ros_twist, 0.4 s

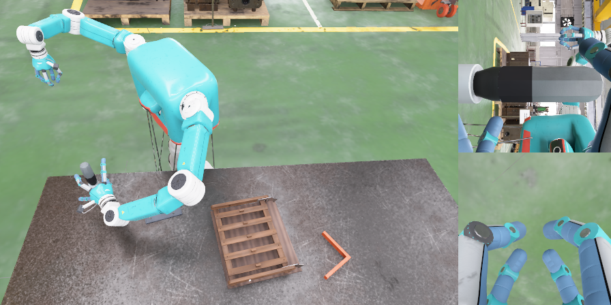R 443 -320 271, 1 -1 -100, 92 -39 1, 26, tips 0 -20 123, 20 0 123, 0 20 123, -20 0 123. L 482 190 150, 9 -100 0, 70 6 71, 100, tips 0 57 123, 96 0 108, 0 -57 123, -92 0 112. Base. Camera 477 1020 1105, -41 -51 -76, -81 58 4

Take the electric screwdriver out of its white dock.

right_twist: {linear: {x: 0.000, y: 0.000, z: 0.000}, angular: {x: 0.00, y: 0.00, z: 0.00}}
right_gripper: {position: 0.027}
right_thumb: {thumb_x: 0.000, thumb_y: 0.000, thumb_z: 0.000}
right_index: {index_x: 0.000, index_y: 0.000, index_z: 0.000}
right_middle: {middle_x: 0.000, middle_y: 0.000, middle_z: 0.000}
right_ring: {ring_x: 0.000, ring_y: 0.000, ring_z: 0.000}
left_twist: {linear: {x: 0.010, y: -0.123, z: 0.000}, angular: {x: 0.00, y: 0.00, z: 0.00}}
left_gripper: {position: 0.101}
left_thumb: {thumb_x: 0.000, thumb_y: 0.000, thumb_z: 0.000}
left_index: {index_x: 0.000, index_y: 0.000, index_z: 0.000}
left_middle: {middle_x: 0.000, middle_y: 0.000, middle_z: 0.000}
left_ring: {ring_x: 0.000, ring_y: 0.000, ring_z: 0.000}
cmd_vel: {linear: {x: 0.000, y: 0.000}, angular: {z: 0.000}}
